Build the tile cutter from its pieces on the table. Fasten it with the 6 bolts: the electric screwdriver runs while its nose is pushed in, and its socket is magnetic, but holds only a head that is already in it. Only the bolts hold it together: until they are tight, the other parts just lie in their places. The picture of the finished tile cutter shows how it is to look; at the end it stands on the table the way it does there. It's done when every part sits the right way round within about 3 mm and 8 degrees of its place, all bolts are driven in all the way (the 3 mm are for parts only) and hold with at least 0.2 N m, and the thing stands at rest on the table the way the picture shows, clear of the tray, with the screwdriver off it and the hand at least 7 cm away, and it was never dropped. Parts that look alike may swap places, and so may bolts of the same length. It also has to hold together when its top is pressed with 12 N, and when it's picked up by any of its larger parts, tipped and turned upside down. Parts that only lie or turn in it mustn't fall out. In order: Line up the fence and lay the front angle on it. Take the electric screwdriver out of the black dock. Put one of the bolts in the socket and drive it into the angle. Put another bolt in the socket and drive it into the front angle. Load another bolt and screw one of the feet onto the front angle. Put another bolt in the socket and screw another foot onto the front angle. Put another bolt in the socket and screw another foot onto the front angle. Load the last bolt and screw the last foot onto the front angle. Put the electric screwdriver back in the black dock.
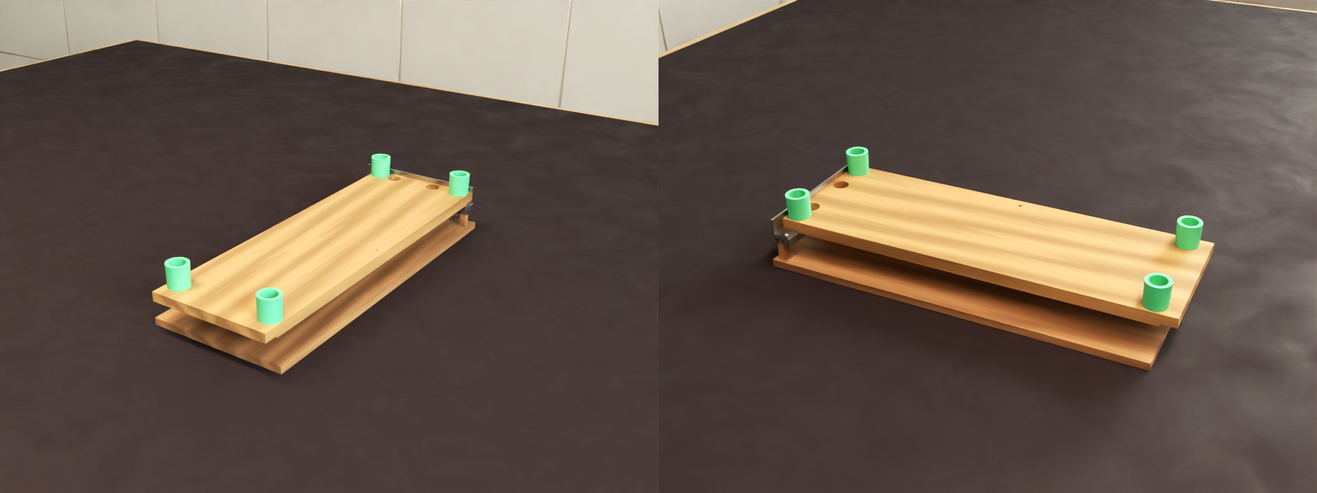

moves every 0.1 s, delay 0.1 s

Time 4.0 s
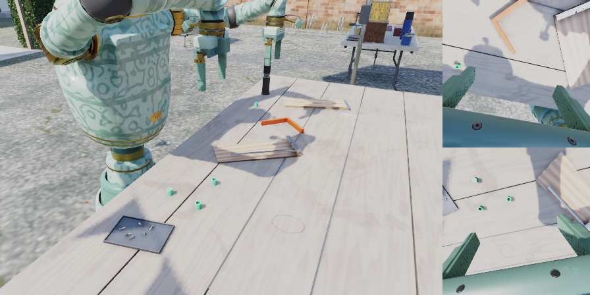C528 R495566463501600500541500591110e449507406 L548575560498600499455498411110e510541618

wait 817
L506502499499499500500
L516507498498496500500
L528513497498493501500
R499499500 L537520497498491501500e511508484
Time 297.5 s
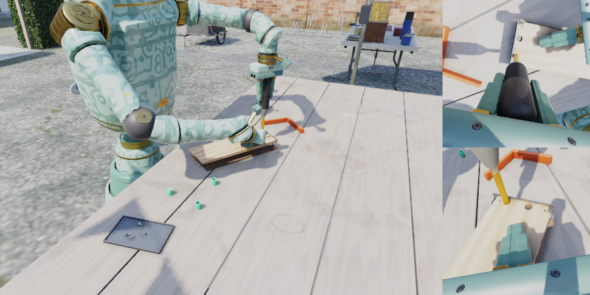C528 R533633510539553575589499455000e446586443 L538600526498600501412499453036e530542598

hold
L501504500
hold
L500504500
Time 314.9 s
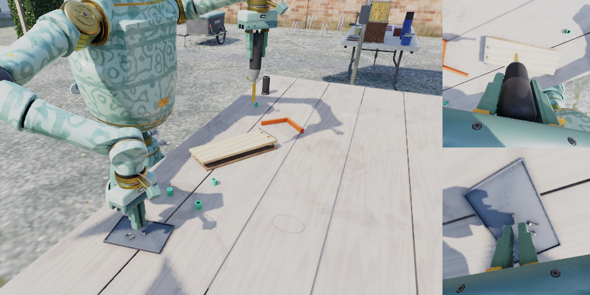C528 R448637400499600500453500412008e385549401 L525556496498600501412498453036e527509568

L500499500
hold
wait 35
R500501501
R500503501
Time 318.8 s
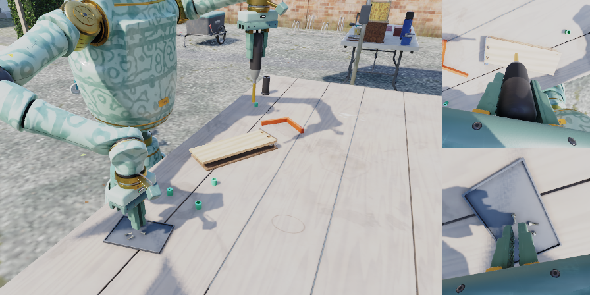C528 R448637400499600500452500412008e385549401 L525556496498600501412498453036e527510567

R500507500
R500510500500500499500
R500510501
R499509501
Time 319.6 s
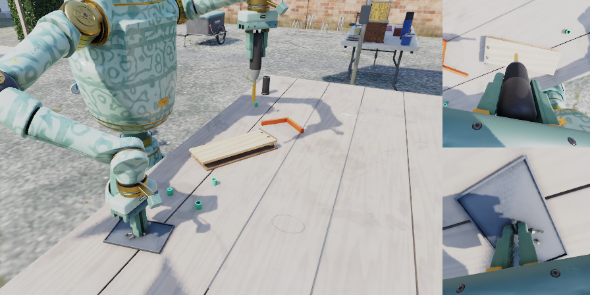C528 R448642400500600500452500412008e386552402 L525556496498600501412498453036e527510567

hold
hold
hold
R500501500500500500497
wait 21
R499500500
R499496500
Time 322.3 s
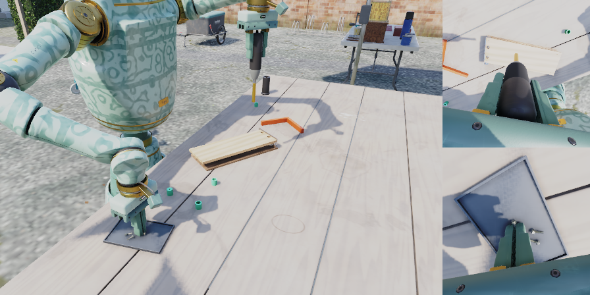C528 R448642400500600500452500412002e386552402 L525556496498600501412498453036e527510567

R499490500
R500480500
R500473501500501500500 L499498501
R504473505502508499500
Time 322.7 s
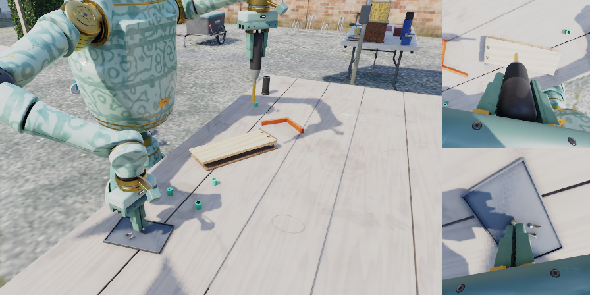C528 R448637400500600500452500412002e385549401 L525556496498600501412498453036e527510567

R509477510505518498500
R514483518509530497500
R519488523512539496500
R522491526514544498500
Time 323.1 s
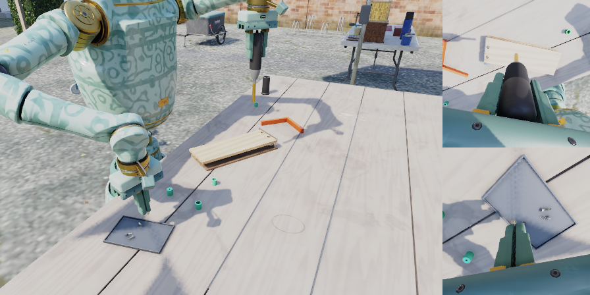C528 R453628406505600509427509433002e384546401 L525556496498600501412498453036e527510568

R523492526516546500500
R523493527517546501500
R523493528519545503500
R523492528521544505500
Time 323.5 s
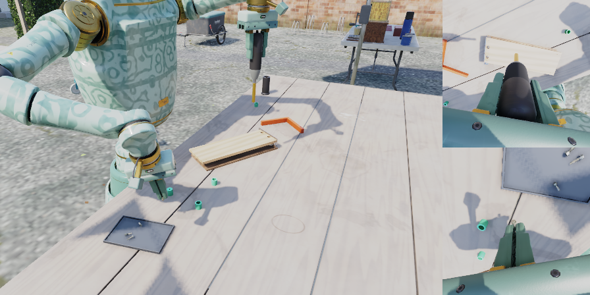C528 R464625417516595525402518496002e386548401 L525556496498600501412498453036e527510568

R523492527522544507500
R522492527522543509500
R522492528524542511500
R523491528526541513500 L498499499
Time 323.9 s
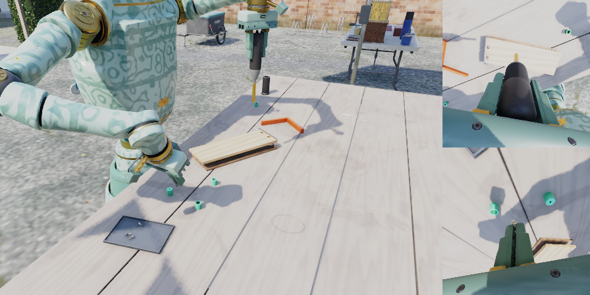C528 R474621429527587540419498559002e389551401 L525556496498600501412498453036e527510568

R523491527527540514500e512506500 L497499496
R523491526527538516500 L496500493
R522491525528536517500 L495501491
R522491526529534519500 L494502489
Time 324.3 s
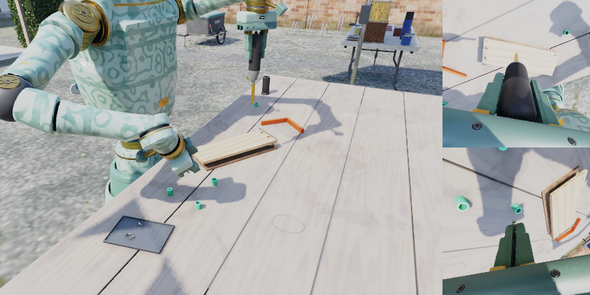C528 R485618439537575554469455584002e394554401 L524557494498600501412498453036e527510566

R522491525530532520500 L493502489
R522491526532531522500 L492502488
R521491526532529523500 L493501488
R522490526533527525500 L493501487
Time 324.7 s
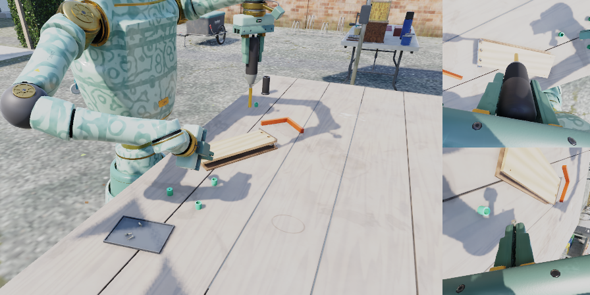C528 R494615450544561566524421556002e400559402 L521558489498600501412498453036e526510561

R522490526534525525500 L494502488e497506487
R522491525534523526500e517510505 L494503488
R522490526535521528500 L494503488
R522489525535519528500e515519513 L493501488
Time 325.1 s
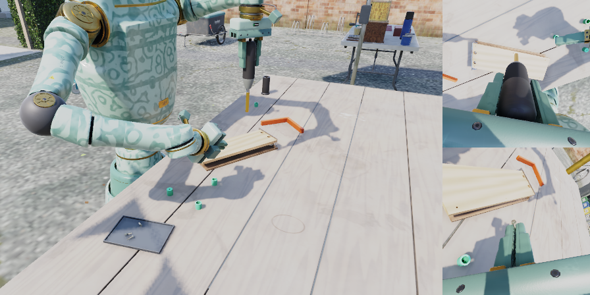C528 R504611460550543575566425499002e407564404 L519560483498600501412498453036e524512555

R520491525535517529500e510532519 L492502488
R520491524535514528500e509535522 L493501488
R519492523534511527500e509533524 L494502489
R515493518526508521500e507525521 L495501492
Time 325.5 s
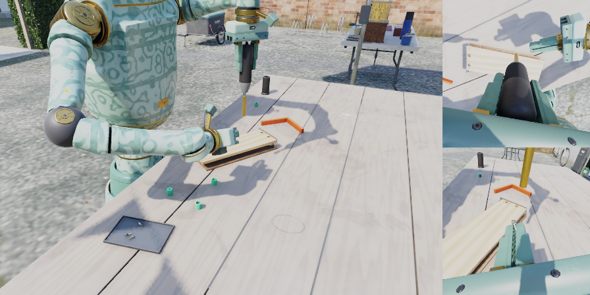C528 R512608471553524581584472454002e413575411 L516561478498600501412498453036e522513550

R509495512517505514500 L496499495
R504497506509502507500e502508508
L499499499
hold
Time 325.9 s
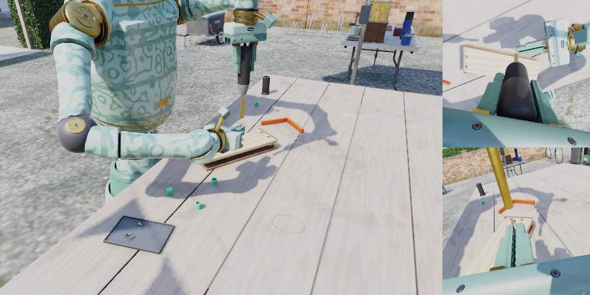C528 R516606475554515583584499445002e416582418 L515562476498600501412498453036e521513547

hold
hold
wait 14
L499500500
L499502500
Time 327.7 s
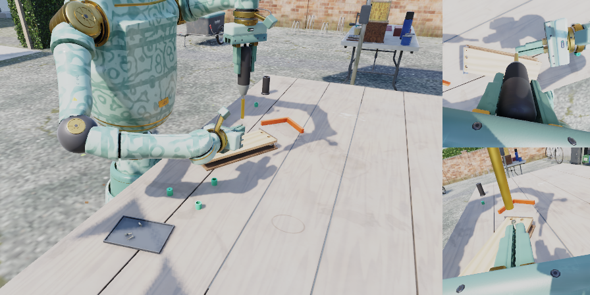C528 R516607475554516583584498445002e416582418 L515562476498600501412498453036e521513547

L499505499
L499506499
L499504500
R499499501 L499502501
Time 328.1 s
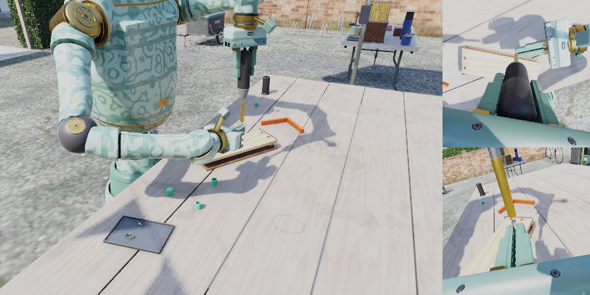C528 R516607475554516583584498445002e416582418 L515565475498600501412498453036e521515547

hold
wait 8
L499499500
L499500500
L499501500
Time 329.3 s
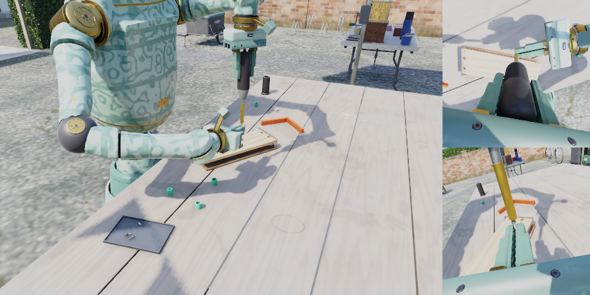C528 R516607475554516583584498445002e416582418 L515565475498600501412498453036e521515547

L499502501
L499502501
L500502501
L500503501
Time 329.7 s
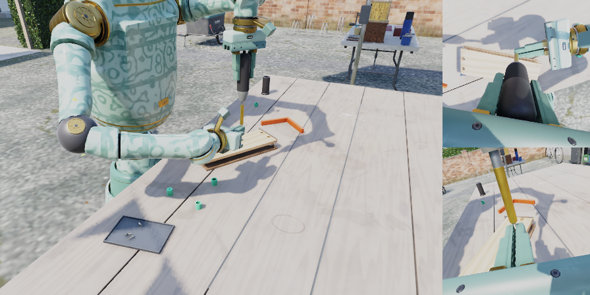C528 R516607475554516583584498445002e416582418 L515566475498600500412498453036e521516547

R500497500501500499500e498505504 L500504501
R500497501504500498500 L499505501
R500497501506500496500e497515514 L499504500
R500497501508501494500
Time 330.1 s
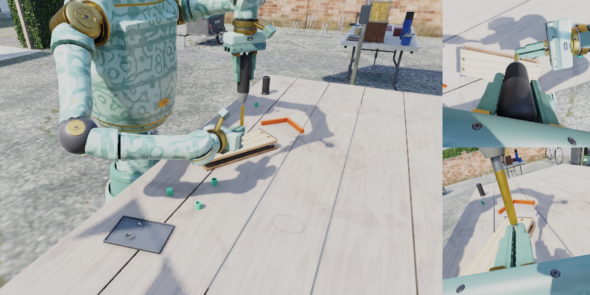C528 R516607475554514583584498445002e415584420 L515568475498600501412498453036e521517547

R500497501509500494500e497519521
hold
R499498502503500498500e499509510
hold
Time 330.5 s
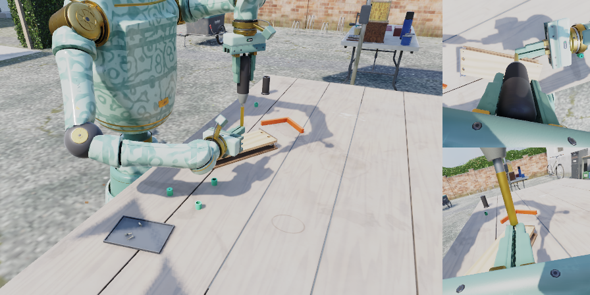C528 R516607476555503583583499445002e414591426 L515568475498600501412499453036e521517547

L499499500
R500498501 L500498500
L500498500
hold
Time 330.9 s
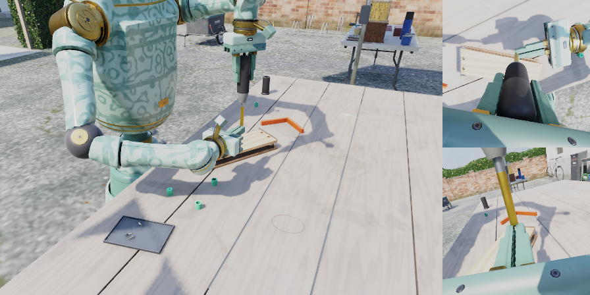C528 R516607476555501583583498445002e414592428 L515568475498600501412499453036e521517547

hold
hold
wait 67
R500499501500500500514
hold
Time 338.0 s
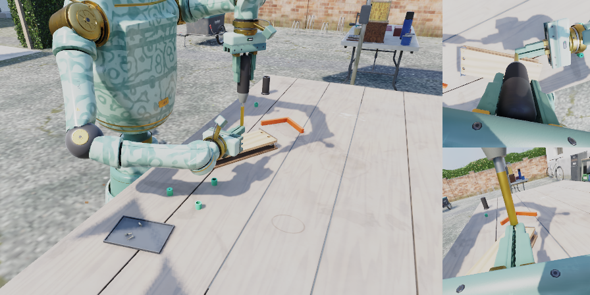C528 R516607476555501583583498445002e414592428 L515568475498600501412499453036e521517547

hold
L499498501
hold
L499495501
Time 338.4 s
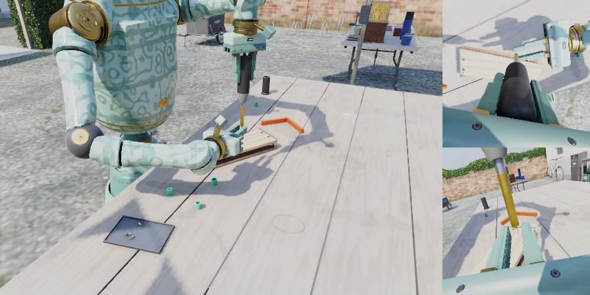C528 R516607476555501583583499445016e414592428 L515568475498600501412498453036e521517547

R499500500e499503504 L499491501
R497499497 L500487502
R494499493e495502502 L502484505
R490501489495499496500 L504486510
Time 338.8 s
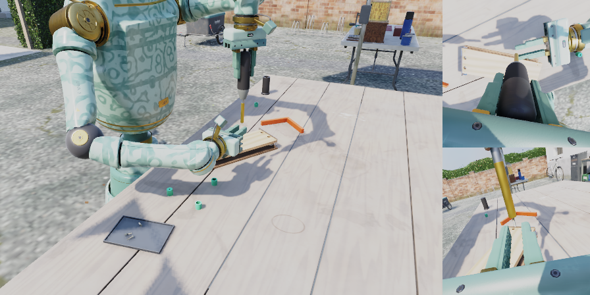C528 R515606475555501583583499445016e414592429 L515564476498600501412498453036e521515547

R487502487489497491505 L507491515
R486502488480495484500 L509496519
R486504491472492478500 L510498521
R486505494468488474500 L509498521
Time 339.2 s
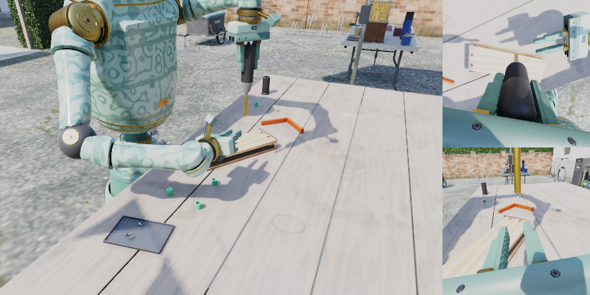C528 R510607470552510585583472452021e410591426 L518562482498600500412498453036e523513553

R485505493467486471500 L509498521
R485505492467483470500 L509499522
R485506493468480471500 L509499522
R486505493470478471500 L509499521
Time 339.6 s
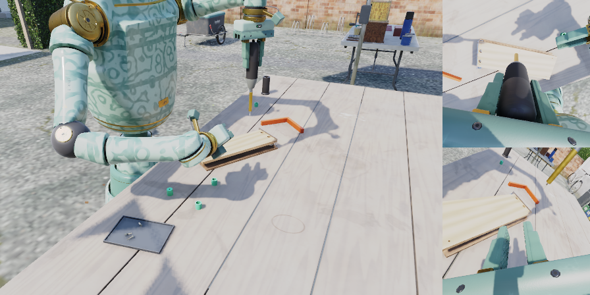C528 R505610466542532585567426495021e409588423 L522562491498600500412498453036e527513562

R485506493472476472505 L510498521
R485506492473474472500 L510498521
R485505492475472473500 L510498521e505505520
R485505492476469474500e507497498 L510499522
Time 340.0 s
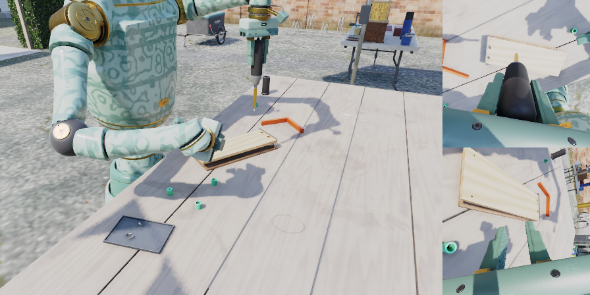C528 R499612463529552581523414546026e409585420 L527562500498600500412498453036e529513571

R486505492478467475500 L509499521
R485503492479465475500 L509497521
R483506492481464477504 L509500521
R485504491483462478500 L510499521
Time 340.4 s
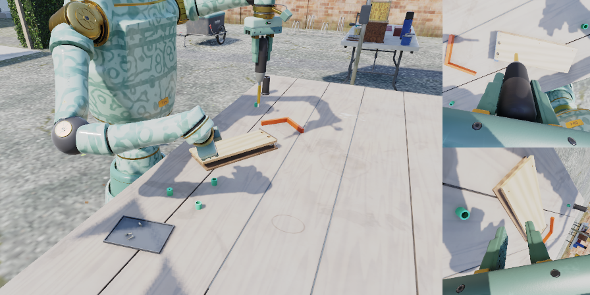C528 R492614460514569572464436568026e412584419 L531562509498600500412498453036e530515580

R485504491485461480500 L510499521
R484503491486459481500e508497499 L509498521
R484503491487458482500 L509498521
R485503490490457484500 L509498522
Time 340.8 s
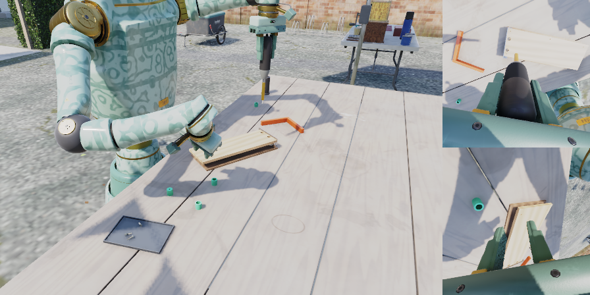C528 R485615456498581558415468542030e415582418 L535562518498600500412498453036e531516589

R485504490491456487500 L509499522
R484504490493455489500e509497500 L509498521
R485503491495454490505 L509498521
R485502490497454492500e509489493 L510498521e498506517
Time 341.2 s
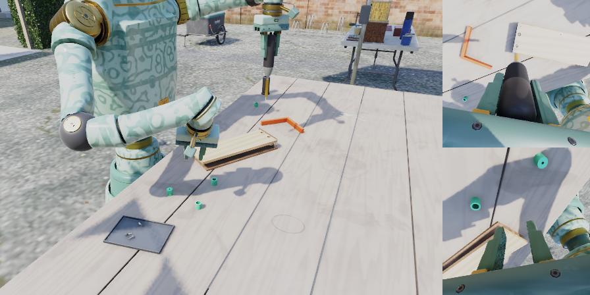C528 R478617452481589541403488481031e418580417 L540562527498600500412498453036e530517597

R485502490498454494500e509480487 L510499521
R485502489500453497500e510476485 L509501518
R484501489501453499500e511476487 L506503515
R485502489503454501500e511477489 L504506510
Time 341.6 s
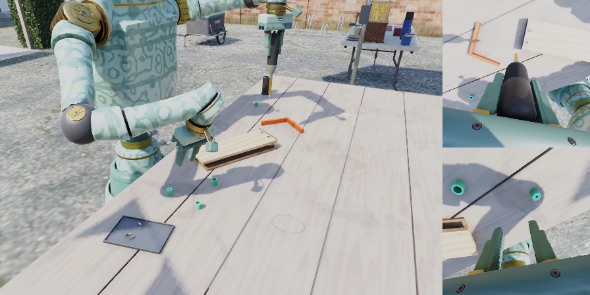C528 R471618447466592521437494423035e421574413 L544563535498600500412498453036e529519604

R485502489505454503500e512477491 L502509506
R487505491505459505500e512483495 L500512502
R490510493504468505500 L499513500
R493517495503479504500e504506504 L499513500
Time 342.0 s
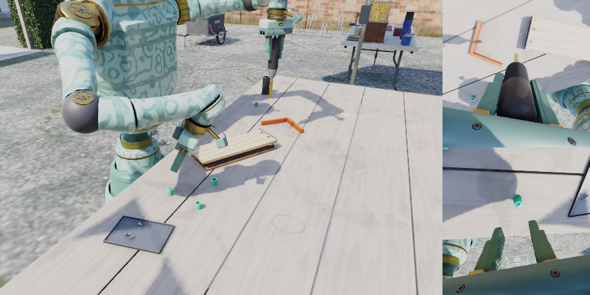C528 R465620442455589501494498400035e426565409 L545568538498600500412498453036e528522607

R496522498502490502500 L499512501
R499520500 L499509500
R499515500 L499505500
R499509500 L499502500
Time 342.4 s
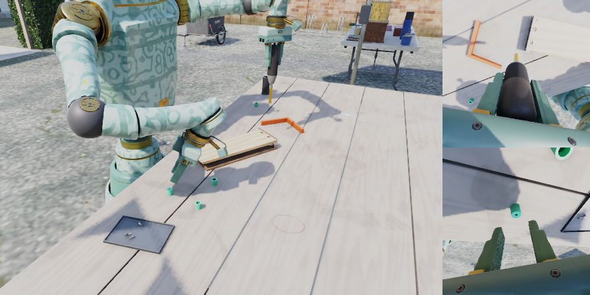C528 R464629441452588497509501400035e427569412 L545573538498600500412498453036e529526607

hold
hold
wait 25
R499501500
R498504500500500500496
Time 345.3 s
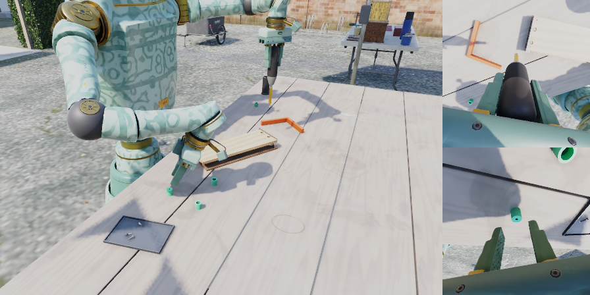C528 R464630441452588497508501400035e426571413 L545574538498600500412498453036e529526607

R497508500
R496512500500499500496
R496513499
R495513499
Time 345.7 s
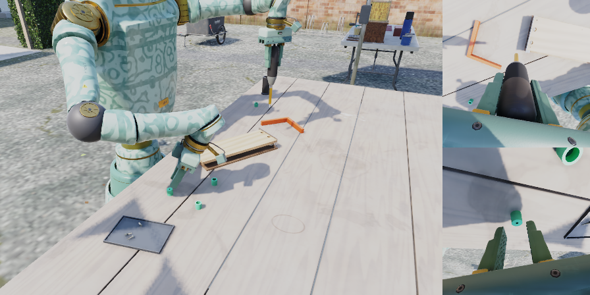C528 R463633441452588497508501400029e425573414 L545574538498600500412498453036e529526607

R496511499
R496509500
R497507500
R498506500
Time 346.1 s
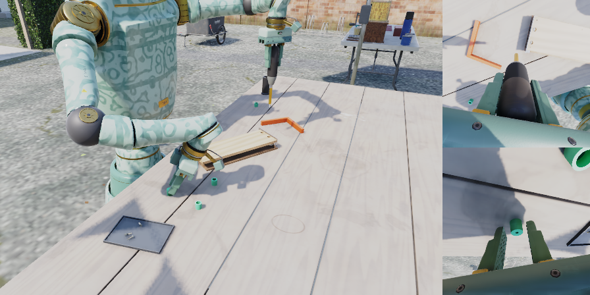C528 R462639440452588496509501400029e423576415 L545574538498600500412498453036e529526607

R498504500
R498503500
hold
hold
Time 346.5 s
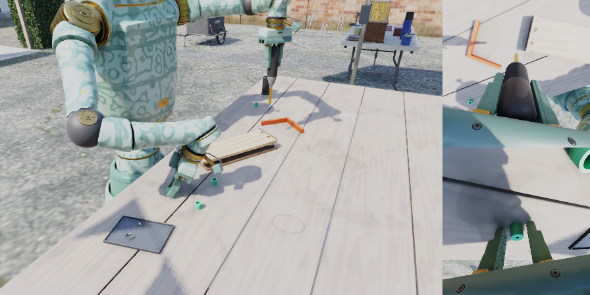C528 R461641440452588496509501400029e422577416 L545574538498600500412498453036e529526607

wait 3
R500500501500500500497
hold
R499499500500500500497
R499499500
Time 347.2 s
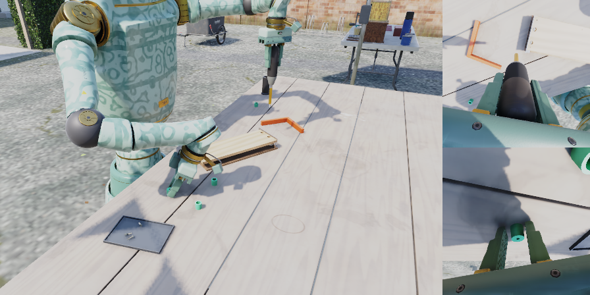C528 R461641440452588496509501400026e423577416 L545574538498600500412498453036e529526607

R499499500500500500497
hold
R500500500500500500497
hold
